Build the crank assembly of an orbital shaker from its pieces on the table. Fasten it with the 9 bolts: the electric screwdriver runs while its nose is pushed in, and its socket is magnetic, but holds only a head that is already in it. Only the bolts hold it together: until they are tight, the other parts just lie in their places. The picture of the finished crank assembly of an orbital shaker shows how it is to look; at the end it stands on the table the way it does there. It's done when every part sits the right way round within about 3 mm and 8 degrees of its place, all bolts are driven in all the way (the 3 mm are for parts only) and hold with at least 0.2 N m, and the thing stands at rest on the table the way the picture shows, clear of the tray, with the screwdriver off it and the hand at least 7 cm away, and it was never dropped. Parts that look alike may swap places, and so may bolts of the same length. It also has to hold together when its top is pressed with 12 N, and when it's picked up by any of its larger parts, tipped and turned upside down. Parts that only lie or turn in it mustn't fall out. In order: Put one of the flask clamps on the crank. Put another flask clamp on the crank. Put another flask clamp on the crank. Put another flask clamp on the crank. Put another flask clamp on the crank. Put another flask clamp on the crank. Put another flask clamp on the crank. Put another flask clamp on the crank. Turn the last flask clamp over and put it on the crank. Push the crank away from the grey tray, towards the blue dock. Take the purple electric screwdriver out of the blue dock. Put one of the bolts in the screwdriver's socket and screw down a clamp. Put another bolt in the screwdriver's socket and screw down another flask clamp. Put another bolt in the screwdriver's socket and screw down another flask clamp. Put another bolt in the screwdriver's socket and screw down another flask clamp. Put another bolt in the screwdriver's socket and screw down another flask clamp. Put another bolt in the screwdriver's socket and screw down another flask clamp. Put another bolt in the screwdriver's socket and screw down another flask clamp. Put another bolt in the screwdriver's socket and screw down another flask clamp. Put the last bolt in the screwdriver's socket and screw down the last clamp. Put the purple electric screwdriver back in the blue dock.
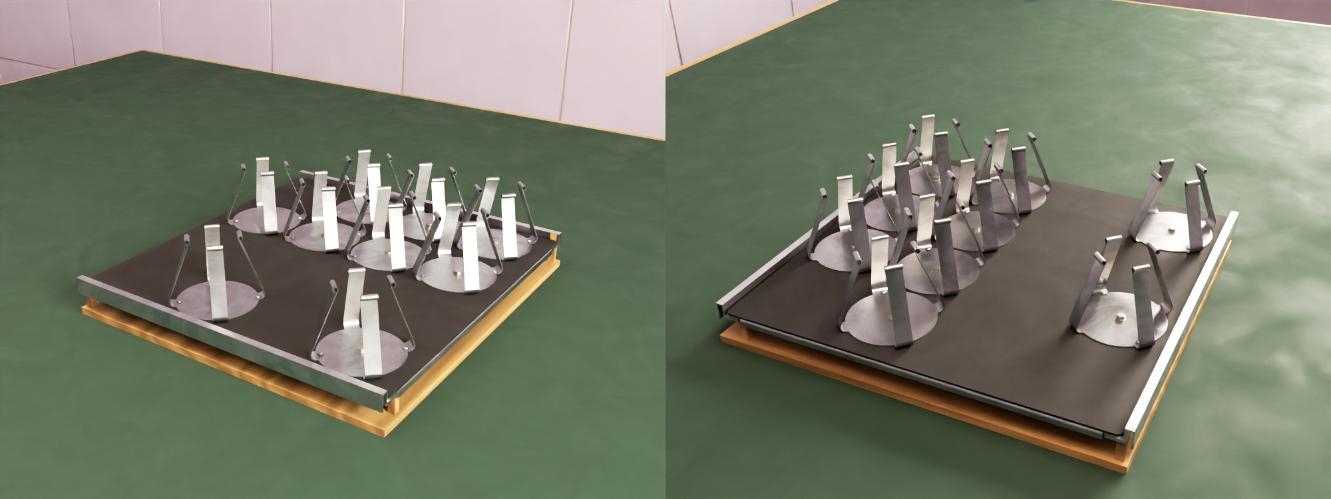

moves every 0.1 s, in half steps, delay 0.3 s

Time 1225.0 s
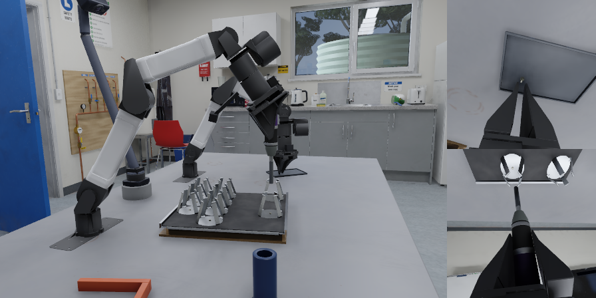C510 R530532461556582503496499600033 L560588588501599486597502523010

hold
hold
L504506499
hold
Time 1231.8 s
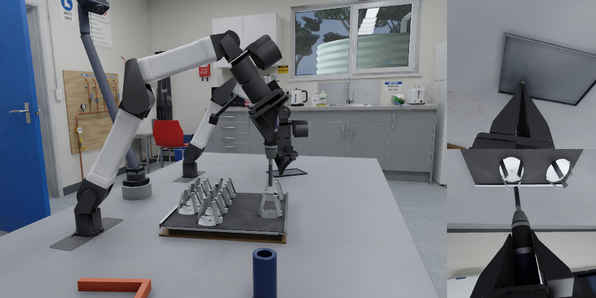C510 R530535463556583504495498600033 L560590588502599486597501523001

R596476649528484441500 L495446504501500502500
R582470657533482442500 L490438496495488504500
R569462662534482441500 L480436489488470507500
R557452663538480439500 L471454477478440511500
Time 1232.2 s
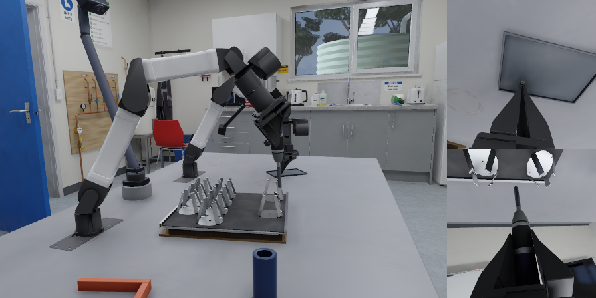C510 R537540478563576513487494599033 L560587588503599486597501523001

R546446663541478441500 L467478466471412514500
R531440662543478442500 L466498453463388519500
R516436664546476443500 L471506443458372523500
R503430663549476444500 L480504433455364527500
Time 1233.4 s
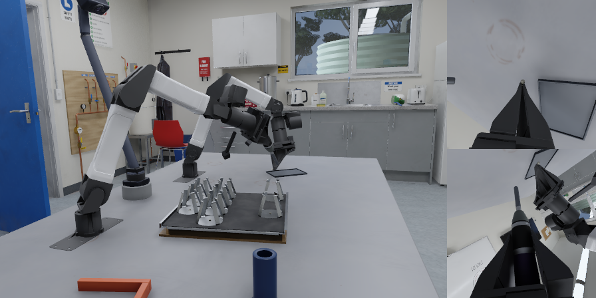C510 R538545539577529557450471582033 L551580574513589457508543590001

L540444456434388561500
L537444464440408554500
L530444468451428543500
L520456475467452530500
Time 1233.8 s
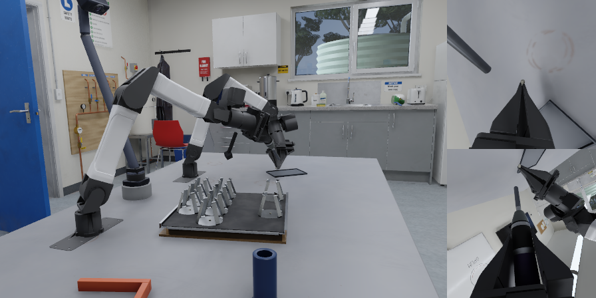C510 R539543542578523559448470580033 L553576567520580444448558563001

L509472486482468520500
L504486494493482514500
L501494497
L502496499500494504500
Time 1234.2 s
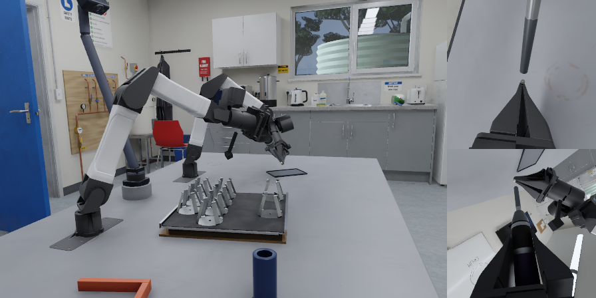C510 R539543542578522559448470580033 L556570563526571435418552523001

hold
hold
hold
L500500500
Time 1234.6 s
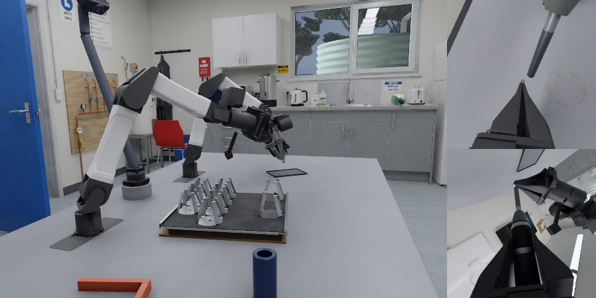C510 R539543542578522559448470580033 L557569562527571435414548516001

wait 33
L498498501
L494498500
L488498498
L484498498
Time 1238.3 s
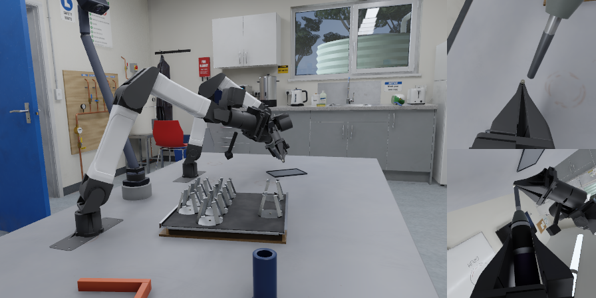C510 R539543542578522559448470580033 L557569562527571435413547515001

L488496496
L492494497
L497494497
hold
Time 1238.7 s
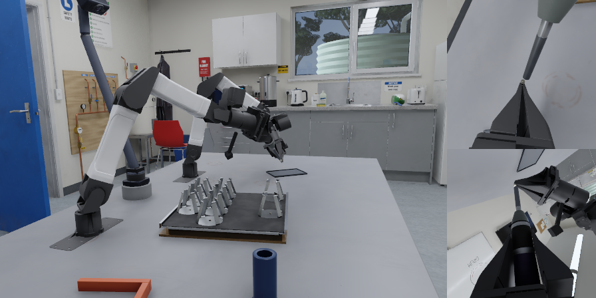C510 R539543542578522559448470580033 L555568561527571435413547516001

hold
hold
hold
hold
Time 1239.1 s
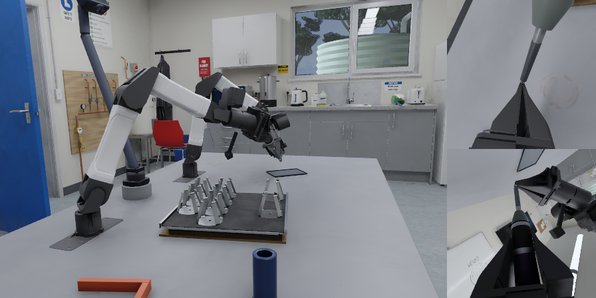C510 R539543542578522559448470580033 L554568561527571435413547516001

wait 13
L500496500
L499492498
hold
R511462506 L499492496500498500500
R511466506511502489500 L496492495498500501500
R509472505509502490500 L493488494494500502500
R507478506508502493500 L490486491493502503500
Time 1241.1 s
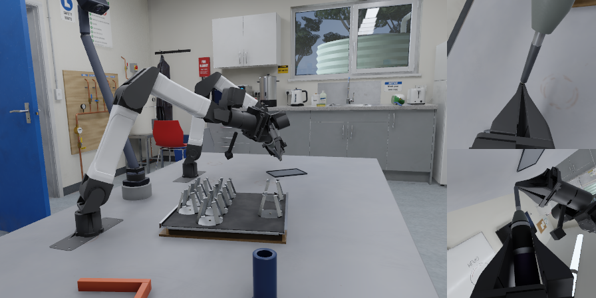C510 R539543542578522559448470580033 L554567560527571435414548516001

R507484506507502495500 L487482488488502503500
R506486504508504499500 L485480484485500500500
R506488504509508501500 L485480484481496497500
R505488502510510503500 L487480484481494495500
R507486501512512504500 L490478485478494494500
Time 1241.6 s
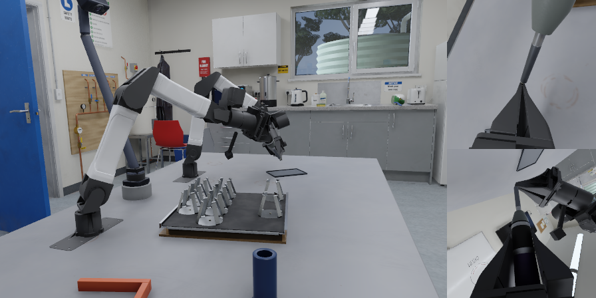C510 R539543543578522559448470580033 L554566560528571435414548515001

R509484501512514504500 L491476484477494492500
R509482501512512502500 L496476484479496491500
hold
R511476500509508496500 L501476487484500493500
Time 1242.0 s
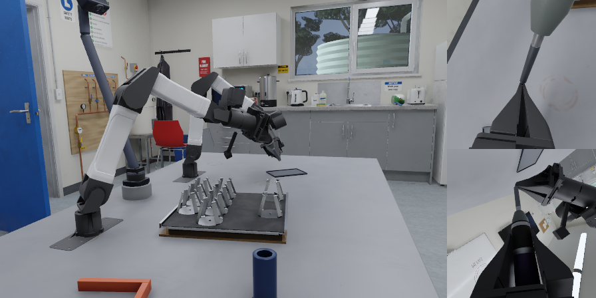C510 R539543543578524558450467580033 L552567560532568434414550510001

R513468501510508492500 L503482492491500495500
R513462501511506489500 L503488497494500496500
R513462501 L503490497497500497500
hold
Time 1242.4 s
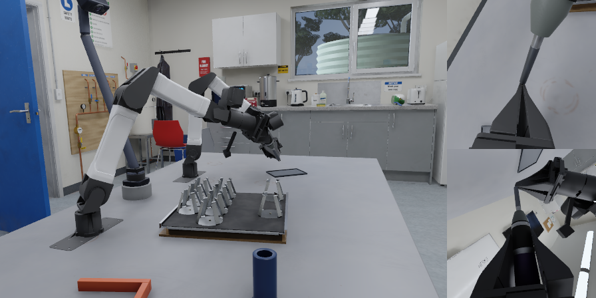C510 R539543543579524556454463581033 L552567560536566434415552505001

hold
hold
hold
hold
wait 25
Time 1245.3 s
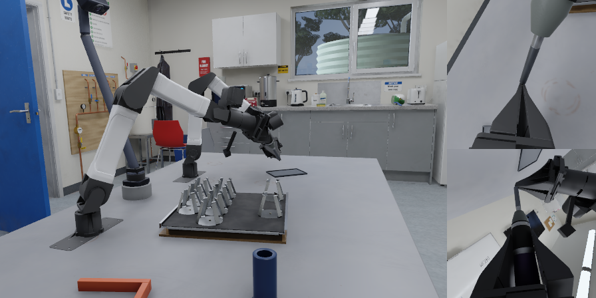C510 R539543543580524555456463581033 L553566560538565434415553504001

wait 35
L499492496496500500514
hold
hold
hold
hold
L501494497
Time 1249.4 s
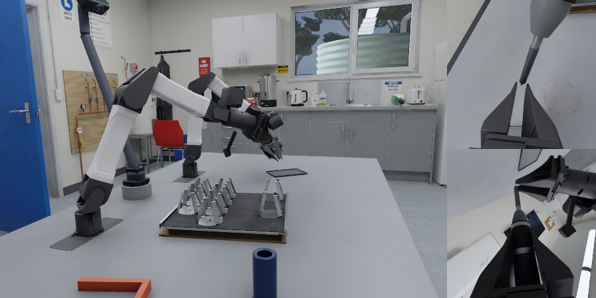C510 R539543543580524555456463582033 L553566560538565434415553504015

hold
R510464504 L503494497
R509460505
R503458501508500488500
R497456497506498489500
R496446484503500492500
R501438471499500496500
R520438449487508505500 L503498501497502499500
R538446422476514514500 L505504507496502500500
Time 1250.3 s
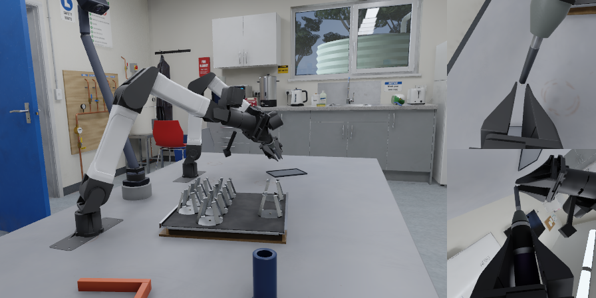C510 R539542542580524554456463582033 L553566560537565433415553504015

R539462398464520528500 L508512514497504499500
R529488374455522538500 L512518523501506497500
R507512355447524549500 L509514533514512488500
R479524345445522557500 L503508540530522479500
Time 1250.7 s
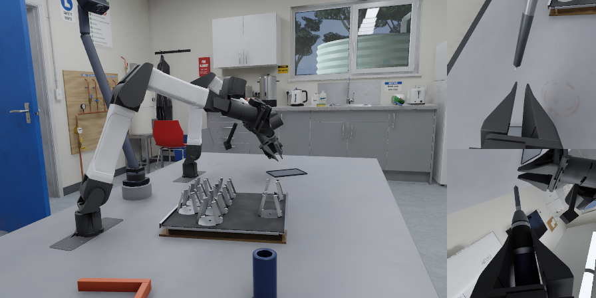C510 R541534537581527551459465584033 L553566560537565433415553503015

R451524345446518558500 L486498545549540465500
R429526350450516559500 L472494554566558456500
R419534369455512555500 L457488565580576453500
R423544393462510550500 L443482577589588453500
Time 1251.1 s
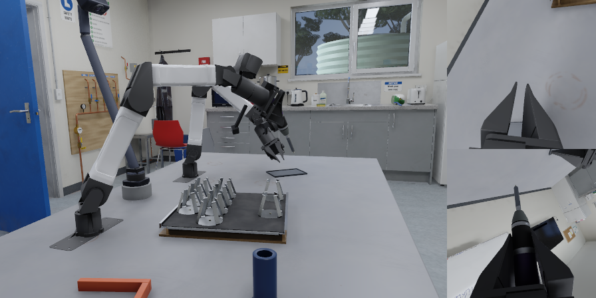C510 R548528519581546535473476593033 L555568565538565434417556507015

R442556424469506541500 L428478589593598458500
R465564451478502530500 L417474598596604466500
R485564474484500519500 L411470605594606475500
R502558488489500511500 L407468606588604482500
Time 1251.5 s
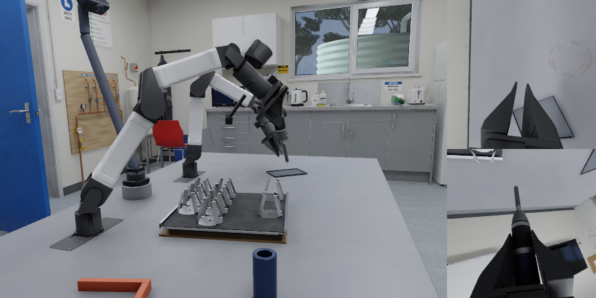C510 R541529500571569518484490598033 L555563572540574446440566545015

R511546496494500502500 L409468601578596490500
R520530496498500494500 L412468591568586497500
R523516499 L419468582559576502500
R526500500 L428466574552566505500
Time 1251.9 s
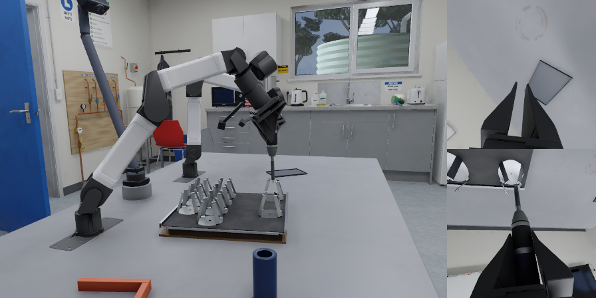C510 R535541494557582510486497599033 L548556584537586464482545587015

R527488502 L437468564543556506500
L449470555535548507500
L459476542526538507500
L469482530520528507500
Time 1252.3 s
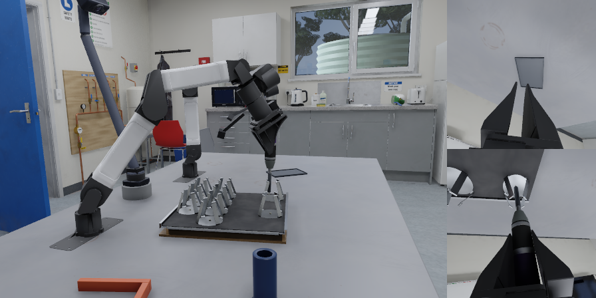C510 R534548494553584508487499599033 L538551595530593478517517597015

L478490520513520506500
hold
hold
hold
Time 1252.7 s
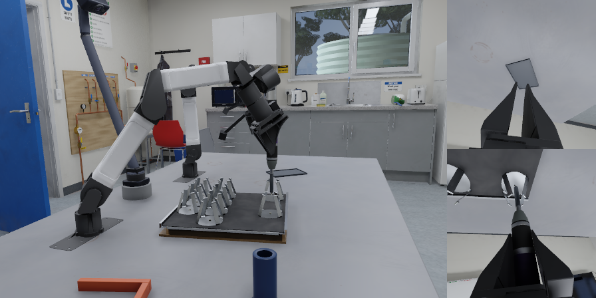C510 R536548494555583509487498599033 L533547601525596486535504594015

hold
hold
hold
hold
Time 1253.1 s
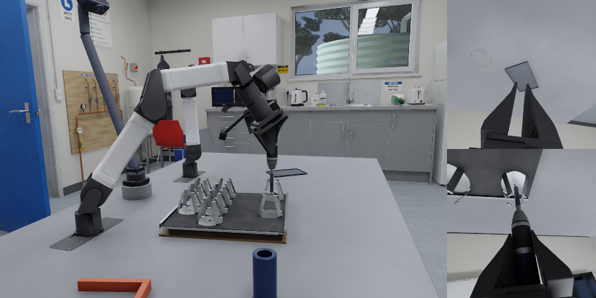C510 R536548494555583509487498599033 L532547602523597488539502592015

hold
hold
hold
hold
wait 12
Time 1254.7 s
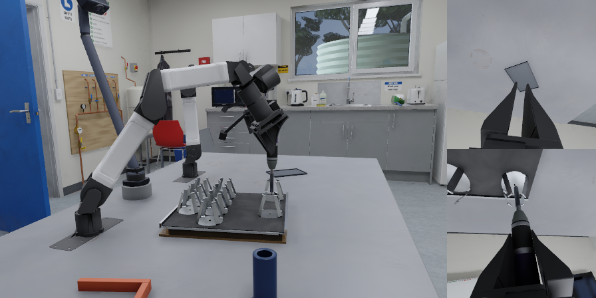C510 R536548494555583509487498599033 L531547603523597488539502592015

hold
hold
hold
R515482500
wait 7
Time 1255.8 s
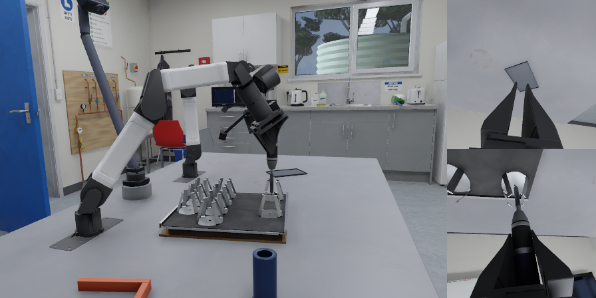C510 R536548494555583509487498599033 L531546603523597488539502592015

hold
hold
hold
hold
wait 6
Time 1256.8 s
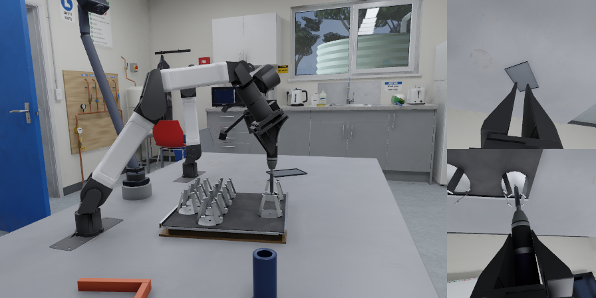C510 R536548494555583509487498599033 L532546603523597488539502592015

R517482500
R519486499
R520490496
R522494496
R523494497
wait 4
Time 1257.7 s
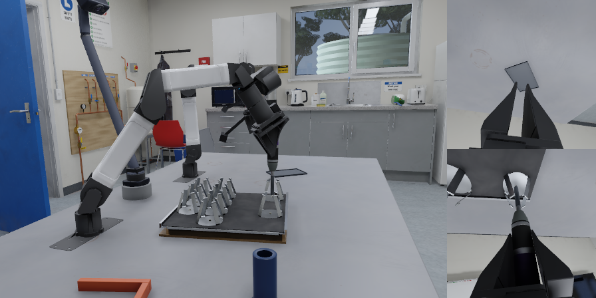C510 R536550493555583508487499599033 L532546603523597488539502592015

R515484500
hold
hold
hold
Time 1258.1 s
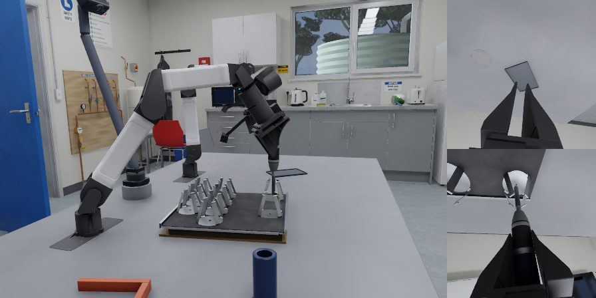C510 R537550493555583508487499599033 L532546603523597488539502592015

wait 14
R516480502
R516476502
R516470502
R515466500
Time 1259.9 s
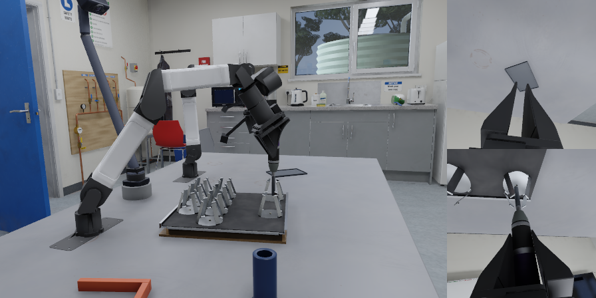C510 R537550493555583508487499599033 L532546603523597488539502592015

R513474499
hold
R506496498
hold
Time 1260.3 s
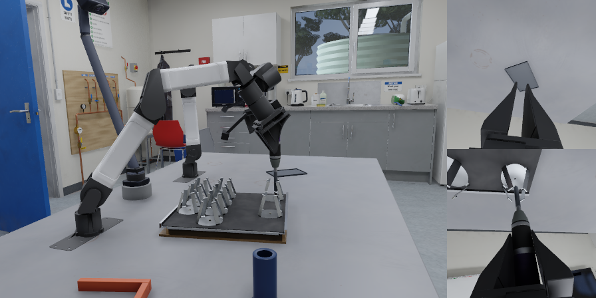C510 R538546493558581509487498599033 L532546603523597488539502592015

hold
hold
hold
hold
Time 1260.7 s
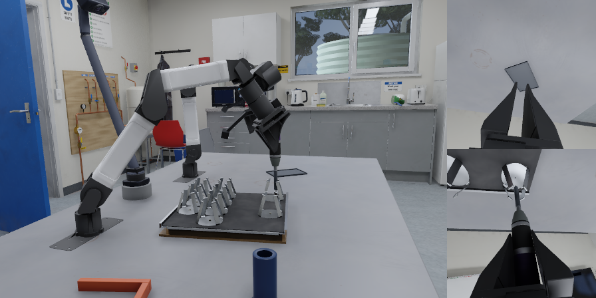C510 R538546493557582509487499599033 L532546603523597488539502592015

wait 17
R507494501
R505498502
R502500506
R501498508
R504490511
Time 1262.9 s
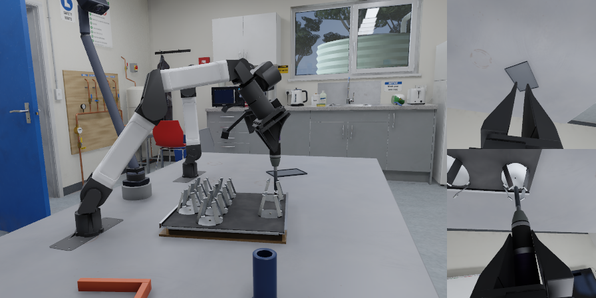C510 R538546493557582509487499599033 L532546603523597488539502592015

R510488509
R515490505
hold
hold
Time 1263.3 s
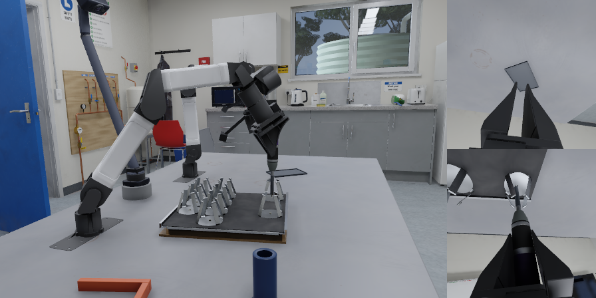C510 R535549493554584508486499599033 L532546603523597488539502592015

R519484503
hold
hold
hold
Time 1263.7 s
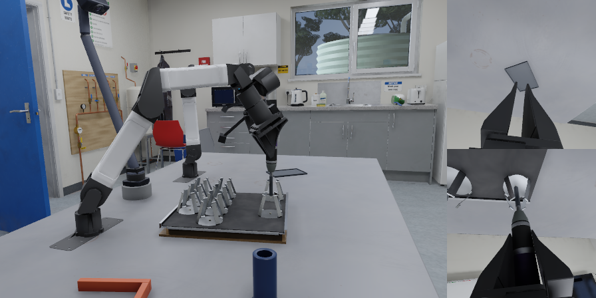C510 R535550494555583509486499599033 L532546603523596488539502592015

hold
hold
hold
hold
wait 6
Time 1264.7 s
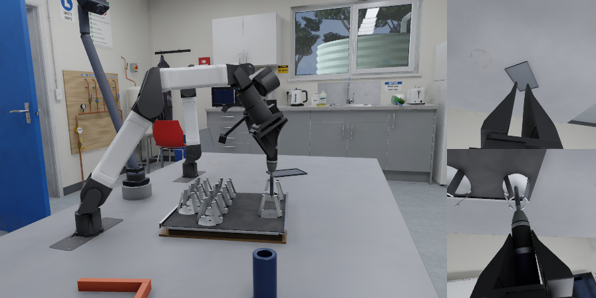C510 R535550494555583509486499599033 L532546603523596488539502592015

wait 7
R516482502
R516476502
R516472502
R514468503
R509476501
hold
R503494497
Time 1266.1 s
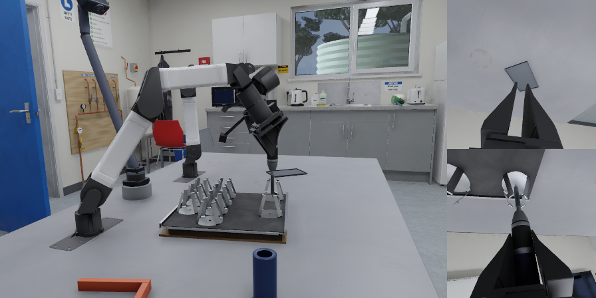C510 R536548494557582509486499599033 L532546603523596488539502592015

R506498498
hold
hold
hold
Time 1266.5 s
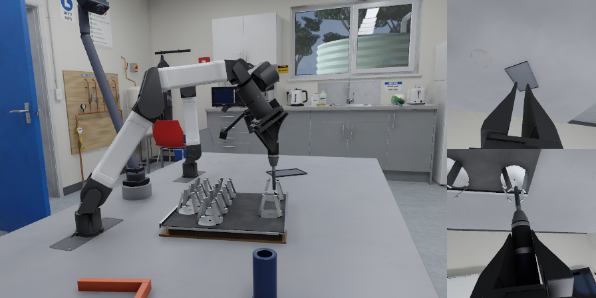C510 R536546494557581509486499599033 L532546603523596488539502592015

hold
hold
hold
hold
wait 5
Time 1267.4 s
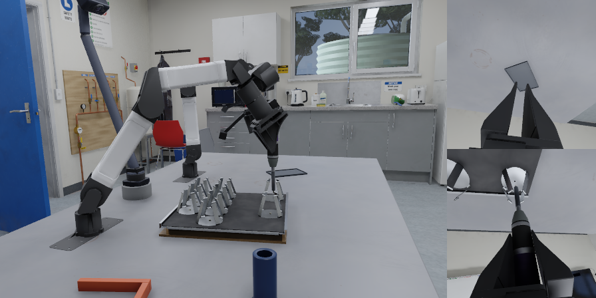C510 R536547494557582509486499599033 L532546603523596488539502592015

hold
hold
hold
hold
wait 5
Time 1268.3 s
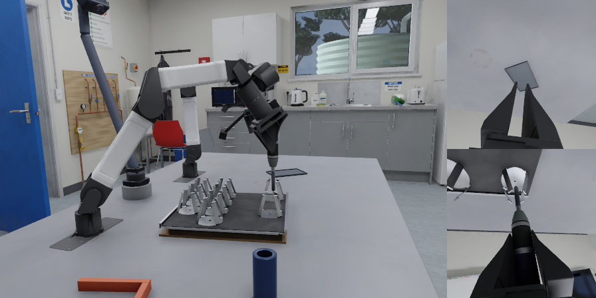C510 R536547494557582509486499599033 L532546603523596488539502592015

hold
R511496500
R510498498
R513502499
R513504499
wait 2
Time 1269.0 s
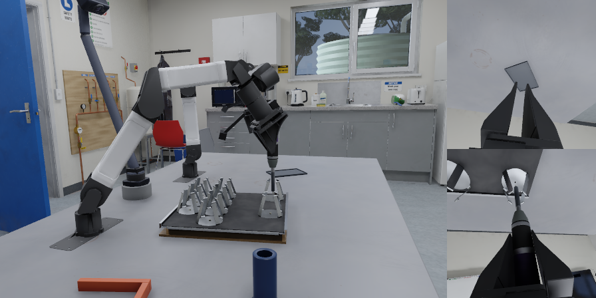C510 R536548493556582509486499599033 L532546603523596488539502592015

R519484503
hold
hold
hold
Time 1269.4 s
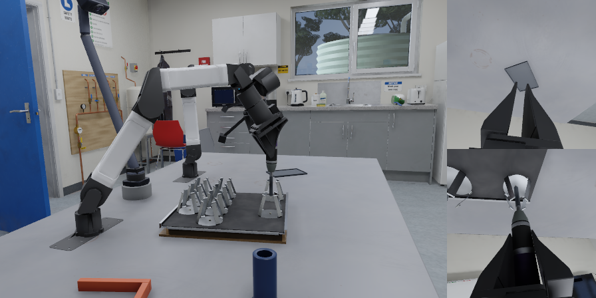C510 R535550493555583508486499599033 L532546603523596488539502592015

hold
hold
hold
hold
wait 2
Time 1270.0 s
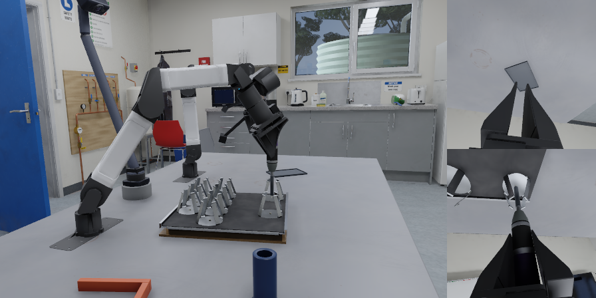C510 R536550493555583509486499599033 L532546603523596488539502592015

hold
hold
hold
hold
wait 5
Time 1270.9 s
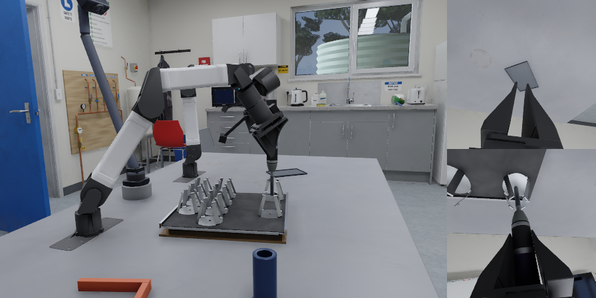C510 R536550493555583509486499599033 L532546603523596488539502592015

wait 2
R516478502
R516474502
R516468502
R513470499
R508482499
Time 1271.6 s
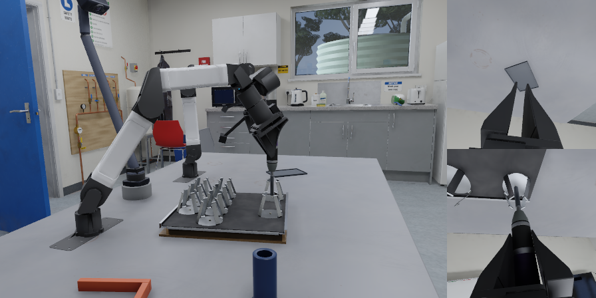C510 R536550493555583509486499599033 L532546603523596488539502592015

R506492498
R504498499
hold
hold
